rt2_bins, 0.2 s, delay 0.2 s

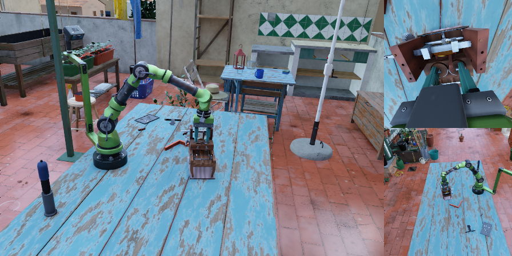R 375 -265 150, -1 1 -100, 86 -50 -2, 46. Camera -461 -1364 811, 53 75 -40, 83 -56 4

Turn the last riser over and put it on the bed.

0 128 128 128 128 128 128 104
